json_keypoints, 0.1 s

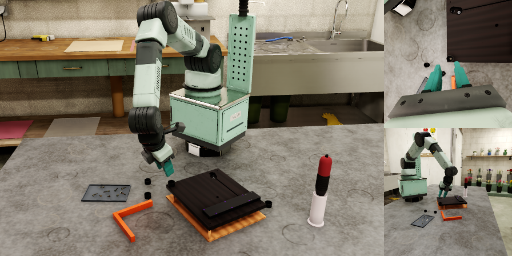R 411 140 131, -44 -11 -89, 17 96 -21, 32. Camera 1141 840 712, -71 -58 -40, -63 78 0
{"arm": {"points": [463.8, 153.6, 238.4, 406.7, 115.1, 136.7, 415.5, 165.1, 126.0]}}

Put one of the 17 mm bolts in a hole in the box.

{"arm": {"points": [491.8, 96.4, 227.3, 421.2, 61.3, 133.2, 427.9, 111.9, 123.6]}}
